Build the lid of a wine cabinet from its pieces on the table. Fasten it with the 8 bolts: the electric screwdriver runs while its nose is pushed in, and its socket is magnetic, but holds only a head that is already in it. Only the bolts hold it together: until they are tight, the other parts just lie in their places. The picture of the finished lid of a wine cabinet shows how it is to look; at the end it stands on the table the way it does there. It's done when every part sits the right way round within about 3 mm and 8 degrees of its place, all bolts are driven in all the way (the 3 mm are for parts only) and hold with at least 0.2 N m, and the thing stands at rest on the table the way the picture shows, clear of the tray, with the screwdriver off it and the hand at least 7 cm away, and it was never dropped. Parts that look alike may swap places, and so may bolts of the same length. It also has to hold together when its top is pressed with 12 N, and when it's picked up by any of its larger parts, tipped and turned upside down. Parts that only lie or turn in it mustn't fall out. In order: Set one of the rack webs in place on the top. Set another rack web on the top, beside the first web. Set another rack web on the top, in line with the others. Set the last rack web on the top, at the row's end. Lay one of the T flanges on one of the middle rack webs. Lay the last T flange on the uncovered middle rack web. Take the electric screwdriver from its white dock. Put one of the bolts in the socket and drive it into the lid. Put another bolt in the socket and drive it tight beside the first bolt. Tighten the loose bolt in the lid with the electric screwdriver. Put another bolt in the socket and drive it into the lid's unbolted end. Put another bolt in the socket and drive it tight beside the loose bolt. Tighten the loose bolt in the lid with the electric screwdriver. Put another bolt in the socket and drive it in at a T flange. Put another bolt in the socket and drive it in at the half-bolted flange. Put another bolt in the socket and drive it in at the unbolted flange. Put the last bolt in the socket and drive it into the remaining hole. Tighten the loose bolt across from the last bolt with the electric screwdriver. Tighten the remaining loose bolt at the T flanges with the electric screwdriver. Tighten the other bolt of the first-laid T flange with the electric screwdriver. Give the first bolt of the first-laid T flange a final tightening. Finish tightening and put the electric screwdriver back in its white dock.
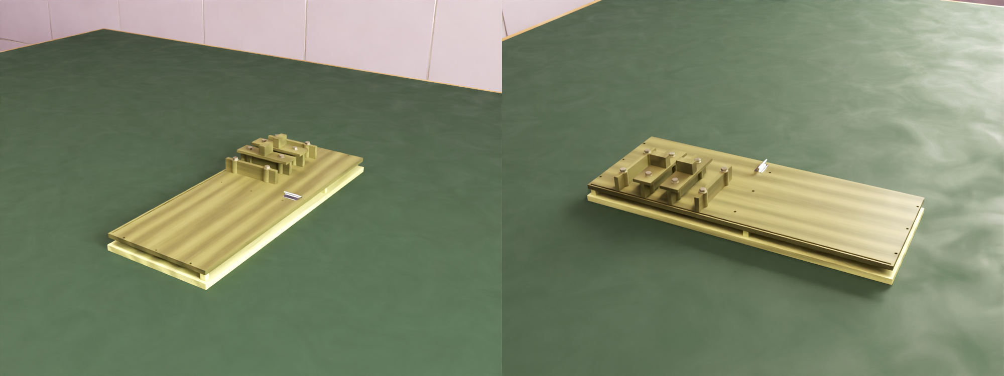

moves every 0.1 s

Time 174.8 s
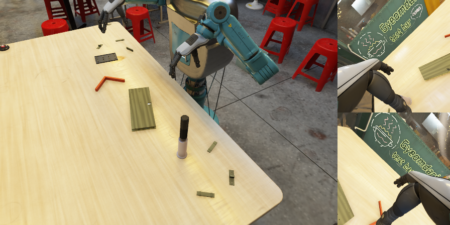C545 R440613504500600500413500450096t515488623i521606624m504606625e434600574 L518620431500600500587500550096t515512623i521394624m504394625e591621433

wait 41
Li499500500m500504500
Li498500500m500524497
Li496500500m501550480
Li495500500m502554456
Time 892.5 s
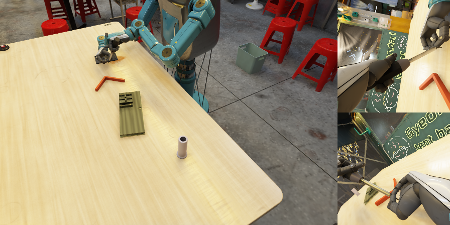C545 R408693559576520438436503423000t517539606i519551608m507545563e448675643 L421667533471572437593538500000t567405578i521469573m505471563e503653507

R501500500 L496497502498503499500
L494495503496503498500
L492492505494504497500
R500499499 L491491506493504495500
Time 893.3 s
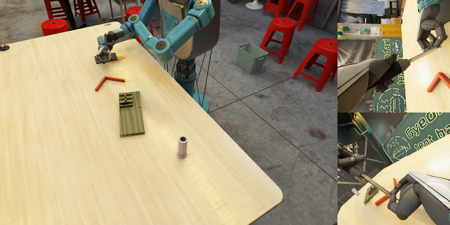C545 R408693559576519438436503423000t517539606i519551608m507545563e448675643 L415661537473564428596524485000t567405578i521469573m505471563e495646510

L492493510491503494500
L492493509492503495500
L493496507494506498500
R500500500 L495498503496510501500
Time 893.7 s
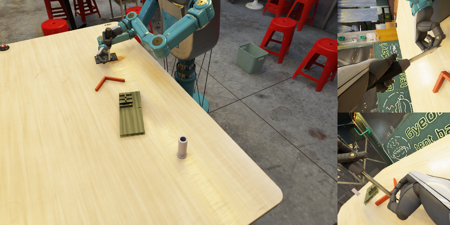C545 R408693560576519438436503423000t517539606i519551608m507545563e448675643 L412658540470557424595517476000t567405578i521469573m505471563e491642513

L496499501497514503500
R500499499 L495498501497515504500
L495498502497516504500e512494481
Rm500500501 L495499502497516504500
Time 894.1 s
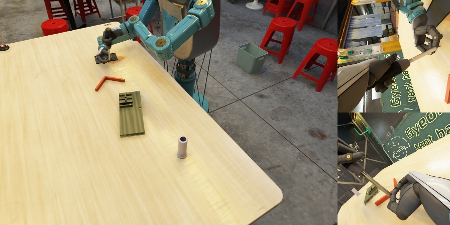C545 R408693559576519438436503423000t517539606i519551608m507545563e448675643 L409657541451552430587520454000t567405578i521469573m505471563e495641506

L496499502497516504500
Rm500499502 L496499503497516504500
L496499503497517504500
L496499503497517504500
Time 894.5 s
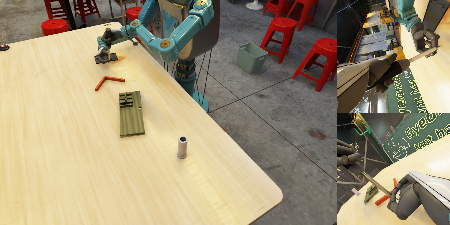C545 R408693559576519438436503423000t517539606i519551608m507544565e448675643 L407657543433545441572521434000t567405578i521469573m505471563e501639499

R500500500 L497499503497516504500
Rt502504498m500501499 L496499504496516504500
Rm500501498 L496499504496516504500
L497498503497516503500
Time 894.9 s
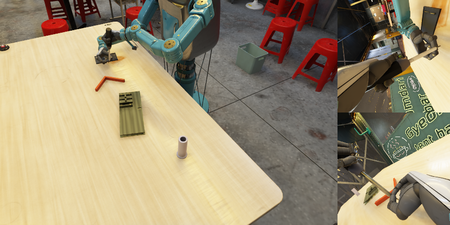C545 R408694560576519438436503423000t517539606i519551608m507545564e448675643 L405656545419539456554521419000t567405578i521469573m505471563e506637494

L497498503497516503500e508490491
Rm500500499 L497499504497516504500
Rt501504498 L498499503498511503500
hold
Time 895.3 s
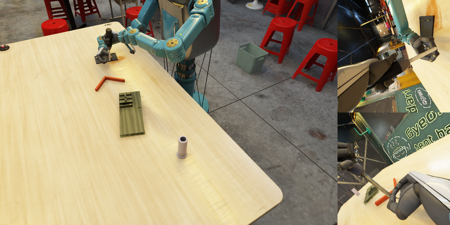C545 R408693559576519438436503423000t518539606i519551608m507545563e448674643 L404656547411534470537519409000t567405578i521469573m505471563e509634491

L499499501
R501499500
hold
hold
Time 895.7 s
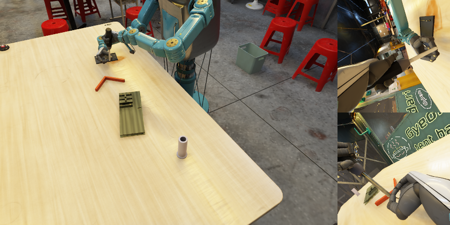C545 R408693560576519438436503423000t518539606i519551608m507545563e448675643 L403655547411534471537519409000t567405578i521469573m505471563e509634491

hold
L500499500
L500498500
L500497500
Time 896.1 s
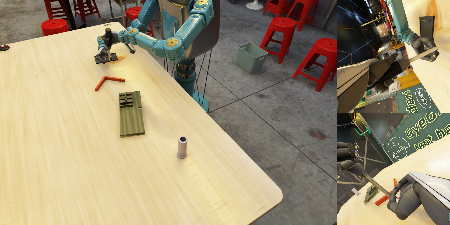C545 R408693559576519438436503423000t518539606i519551608m507545563e448675643 L403655547411534471537519409000t567405578i521469573m505471563e509634491

L500496499
L501495499
R500501500 L501495499
L501496499
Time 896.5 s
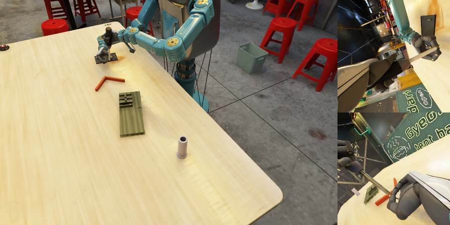C545 R408693559576519438436503423000t518539606i519551608m507545563e448675643 L404654546411533470537520409000t567405578i521469573m505471563e509633491

hold
hold
hold
hold
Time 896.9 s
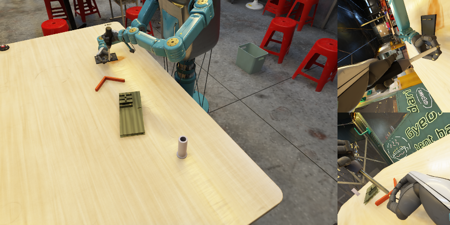C545 R408693559576519438436503423000t518539606i519551608m507545563e448675643 L404653546411533470537520409000t567405578i521469573m505471563e509633491

hold
hold
Rt500504498
hold
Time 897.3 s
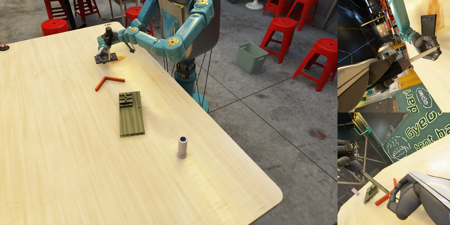C545 R408693559576519438436503423000t518539606i519551608m507545563e448675643 L404653546411533470537520409000t567405578i521469573m505471563e509633491

hold
L501499500
L505500496503500503500
L510500492506500506500
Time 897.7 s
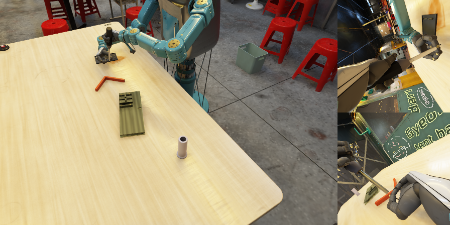C545 R408693559576519438436503423000t518539606i519551608m507545563e448675643 L405654545410531471537523410000t567405578i521469573m505471563e511635490

L513502489508500508500
L513502489509500510500
L513504489509500510500
L513505489508499510500
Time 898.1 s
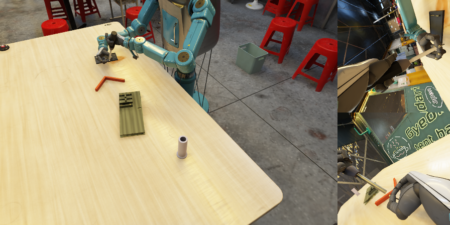C545 R408693559576520438436503423000t518539606i519551608m507545563e448675643 L410654541406522474533539414000t567405578i521469573m505471563e523650492

L511504491507499509500
L509504492506499506500
L505503494
L502501498501500501500
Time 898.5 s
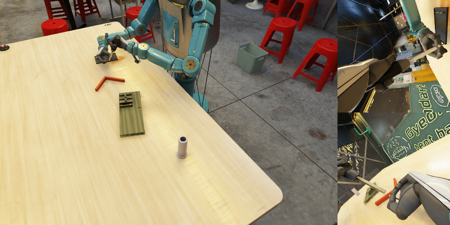C545 R408693559576520438436503423000t518539606i519551608m507545563e448675643 L413656538405517475530546417000t567405578i521469573m505471563e532663499

hold
hold
hold
L500500500
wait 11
R502497498
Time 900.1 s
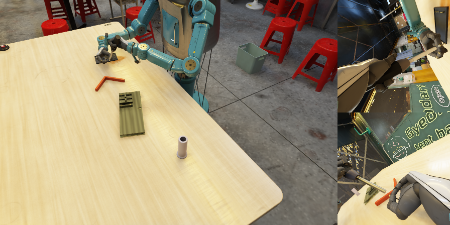C545 R408693559576519438436503423000t518539606i519551608m507545563e448675643 L413656538405516475530546417000t567405578i521469573m505471563e532663500

R503494496
R503493496
R502494497
R501495498
